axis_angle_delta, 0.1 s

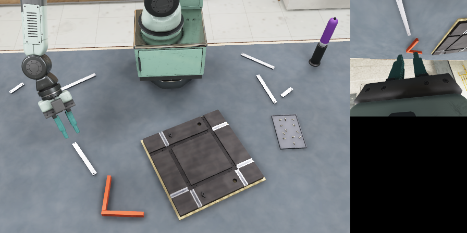R 387 -328 158, 55 32 -77, -50 87 0, 26. Camera 1001 -31 1071, -58 3 -81, 5 100 0

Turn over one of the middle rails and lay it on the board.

position: -2.6 -1.7 -4.1; rotation: 0.37 -0.70 0.61 3.7
